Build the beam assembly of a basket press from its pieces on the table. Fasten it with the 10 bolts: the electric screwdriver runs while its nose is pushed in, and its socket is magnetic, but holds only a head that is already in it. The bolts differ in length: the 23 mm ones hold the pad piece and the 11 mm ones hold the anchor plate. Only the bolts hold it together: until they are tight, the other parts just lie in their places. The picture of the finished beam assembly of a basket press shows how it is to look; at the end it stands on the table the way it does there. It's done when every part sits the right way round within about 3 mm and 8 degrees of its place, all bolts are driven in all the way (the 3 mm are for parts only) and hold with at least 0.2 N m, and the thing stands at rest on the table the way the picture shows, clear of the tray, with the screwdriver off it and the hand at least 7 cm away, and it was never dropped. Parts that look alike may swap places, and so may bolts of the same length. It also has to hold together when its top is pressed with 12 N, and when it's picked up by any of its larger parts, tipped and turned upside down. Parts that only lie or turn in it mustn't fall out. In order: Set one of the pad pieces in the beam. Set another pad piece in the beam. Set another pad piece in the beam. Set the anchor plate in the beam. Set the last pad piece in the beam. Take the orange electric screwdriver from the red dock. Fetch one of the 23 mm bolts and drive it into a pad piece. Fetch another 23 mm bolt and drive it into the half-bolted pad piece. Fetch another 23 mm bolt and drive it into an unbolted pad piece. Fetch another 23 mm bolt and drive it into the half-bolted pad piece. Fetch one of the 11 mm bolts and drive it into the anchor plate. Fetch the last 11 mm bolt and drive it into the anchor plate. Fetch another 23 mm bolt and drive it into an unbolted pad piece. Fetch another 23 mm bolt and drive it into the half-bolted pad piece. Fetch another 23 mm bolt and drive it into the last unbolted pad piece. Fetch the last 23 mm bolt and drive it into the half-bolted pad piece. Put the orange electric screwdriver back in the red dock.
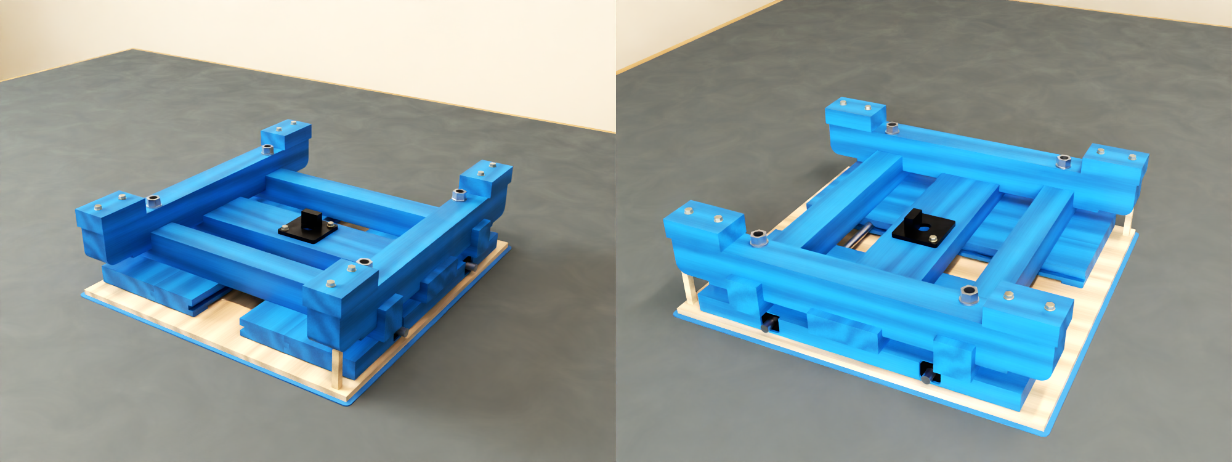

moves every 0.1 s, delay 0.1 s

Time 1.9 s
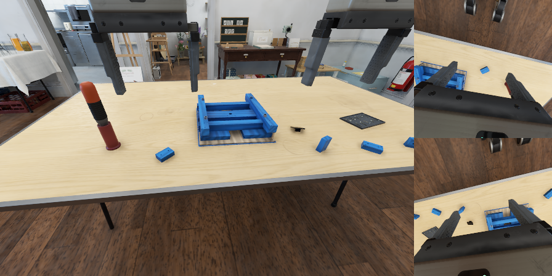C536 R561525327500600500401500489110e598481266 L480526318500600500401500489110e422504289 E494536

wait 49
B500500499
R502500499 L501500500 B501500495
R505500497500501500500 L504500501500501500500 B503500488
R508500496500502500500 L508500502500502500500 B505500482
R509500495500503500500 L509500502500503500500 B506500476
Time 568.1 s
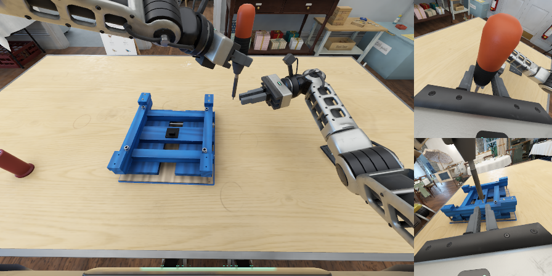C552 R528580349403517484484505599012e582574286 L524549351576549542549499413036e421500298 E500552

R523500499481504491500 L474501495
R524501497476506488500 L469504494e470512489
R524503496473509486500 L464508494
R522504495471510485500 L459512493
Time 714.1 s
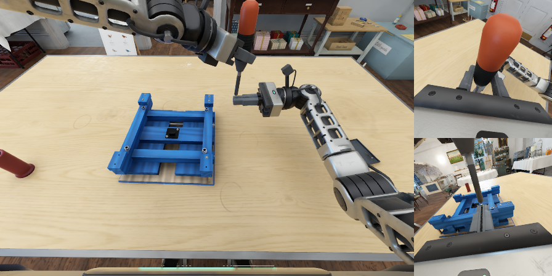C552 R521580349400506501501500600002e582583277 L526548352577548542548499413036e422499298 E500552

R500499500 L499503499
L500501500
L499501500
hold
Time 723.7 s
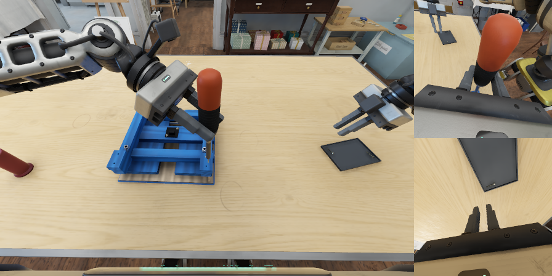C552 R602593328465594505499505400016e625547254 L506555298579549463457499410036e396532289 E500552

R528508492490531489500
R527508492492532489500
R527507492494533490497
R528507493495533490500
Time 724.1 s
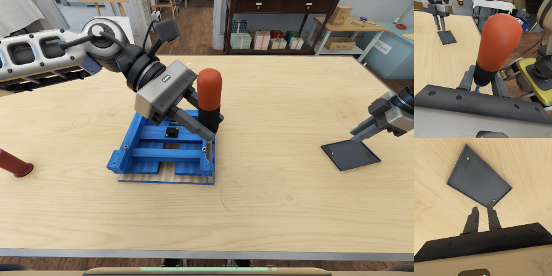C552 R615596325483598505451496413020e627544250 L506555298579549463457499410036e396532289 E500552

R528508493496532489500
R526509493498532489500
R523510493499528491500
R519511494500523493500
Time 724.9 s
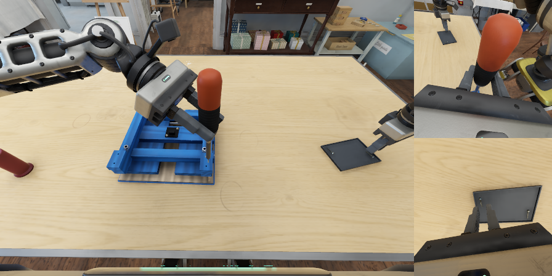C552 R632605319509600503406510468017e629542246 L506555298579549463457499410036e396532289 E500552

R501507499
R500505500
hold
R500501499
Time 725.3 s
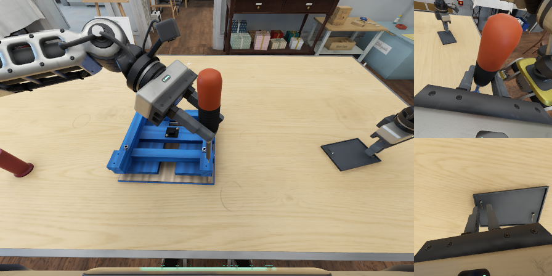C552 R633608319510599503405510469017e629542246 L506555298579549463457499410036e396532289 E500552

hold
hold
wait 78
R499501501 L499500499
R499503501 L497500496
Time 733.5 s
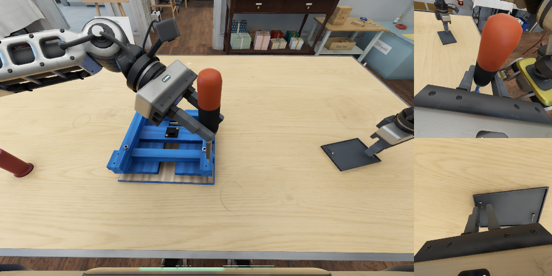C552 R633608319510599503405510469017e629542246 L506555298579549463457499410036e396532289 E500552

R499505501 L496501495
R499507500500501500500 L497501497
R499507500 L498502498
R500505500 L499502499
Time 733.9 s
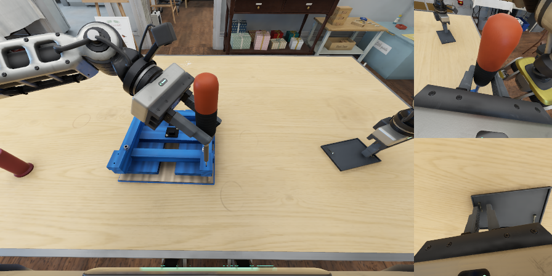C552 R632611319510599503405510470017e628543247 L504556297579549463458499409036e395533288 E500552

R500502500 L500502500
R500502500 L500503500
L501503500
L500502500
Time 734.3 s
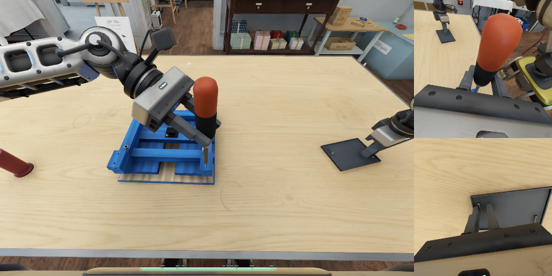C552 R632611320510599503405510470017e628544247 L504557296579549463457500410036e395533288 E500552

L500503500
hold
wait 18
R500502500500500500495 L501501500
L501500500
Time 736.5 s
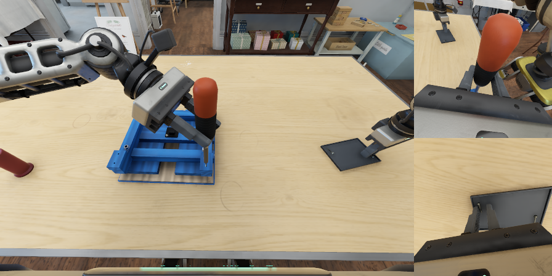C552 R632611320510599503405511470017e628544247 L504558297579549463457500409036e395534288 E500552

R500503500499500501491 L500499500
R500502500499500504500 L500498500
R502502500499500506500
R501503500498500506500
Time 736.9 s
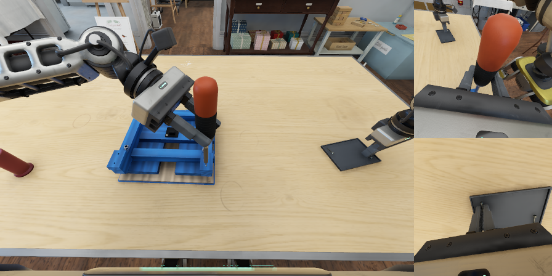C552 R632611319507600502405507470005e628544247 L504557296579549463457499409036e395533288 E500552

R501502500498500505500 L501500501
R502502498 L501501501
R503501496 L500502500
R503501495
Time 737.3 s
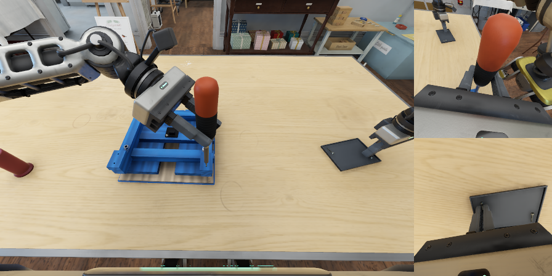C552 R632612319500600500405500470004e628545248 L505558297579549462457499410036e395534288 E500552

R502501496 L500501500
hold
hold
R500501499499500500495
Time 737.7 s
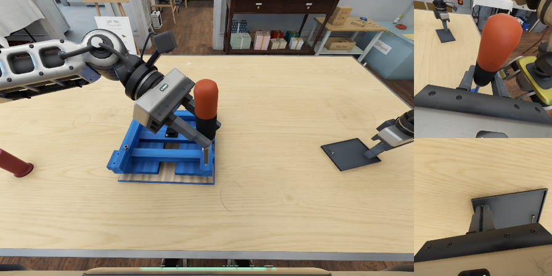C552 R633612318500600500405500470005e628544247 L504558297579549463457499410036e395534288 E500552

hold
R500501500500500500500
hold
hold
R500497500
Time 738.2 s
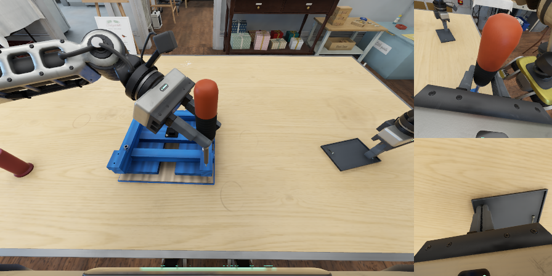C552 R633612318500600500405500470002e628544247 L504558297579549463457499410036e395534288 E500552

R500493500
R500490500
R499490500
R500493501
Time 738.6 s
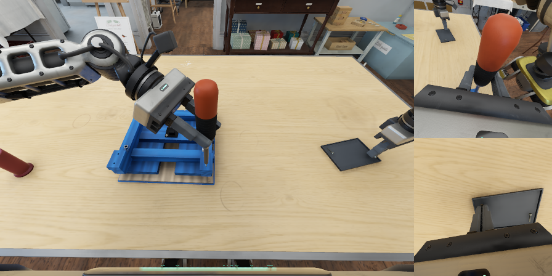C552 R633609318500600500405500470002e628543247 L504558297579549463457499410036e395534288 E500552

hold
R500500500
hold
hold
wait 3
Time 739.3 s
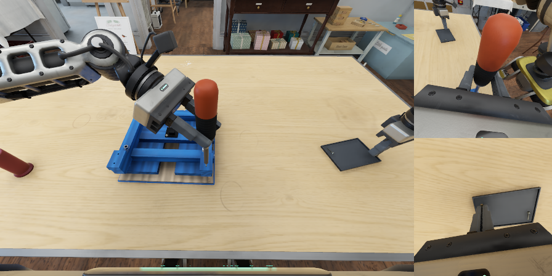C552 R633607318500600500405500470002e628543247 L504558296579549463457499410036e395534288 E500552

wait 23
R499499500500499500500 L500500500
R498497500500497501500 L500502500
R494494502500494502500 L500504500
R489492503501489503500 L500506499
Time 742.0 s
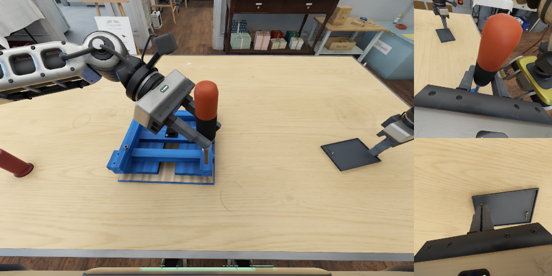C552 R632607318499600500406499467002e628542247 L504559296579549463457499410036e395534288 E500552

R484492504502483506500 L500507499
R480491505502478508500 L500506499
R476490506503474509500 L500505499
R472490508505470510500 L499506500
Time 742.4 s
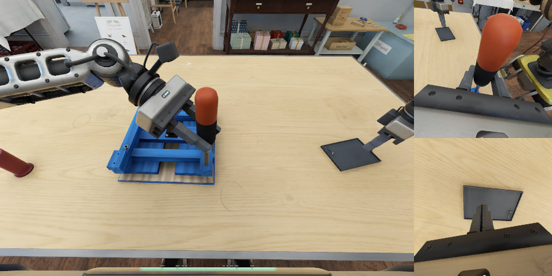C552 R624603320489599501420492441002e628543247 L505562296579549463458500409036e395536288 E500552

R470491508506468511500 L499506500
R470492509507468511500 L500505500
R471492509509468511500
R471493508510468511500
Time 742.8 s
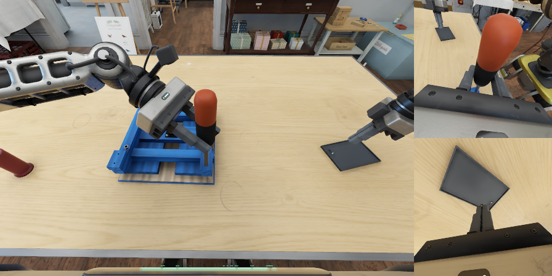C552 R611599324472596502459490410002e627545250 L504563297579549463458500409036e395536288 E500552

R471492508512469511500 L500504500
R471491509513470511500
R471491508514470511500
R471491508515471511500
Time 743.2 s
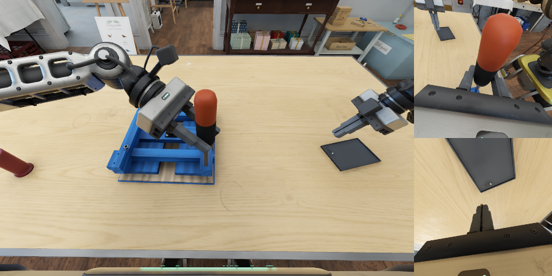C552 R598595328456590502506505400002e625549254 L504563297579548463458500409036e395536288 E500552

R471491508517472511500 L500504500
R470492508519473511500
R470493508520473510500
R471494509520474510500
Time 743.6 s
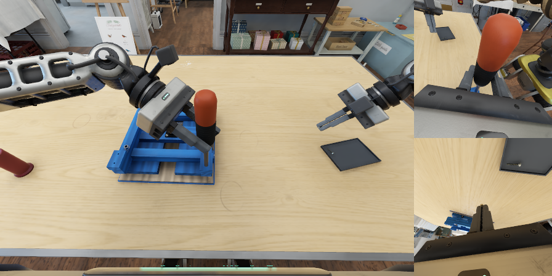C552 R585591331441580502543535417002e622553258 L504563297579548463458500409036e395536288 E500552

R471493509521475511500 L500504500
R471494509523476511500
R471494508524477511500
R471494508525478511500 L500504500
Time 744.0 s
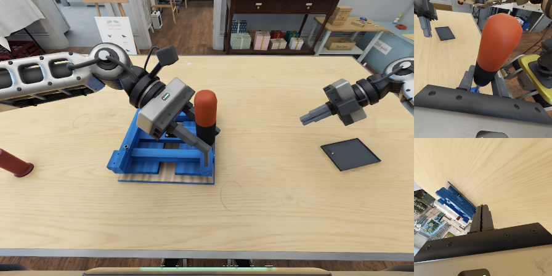C552 R572588335427569502561566455002e618559262 L504563297579548463458500409036e395536288 E500552

R471494509526479511500
R471495509526481510500
R471495509527482510500 L500505500
R472495508529483511500
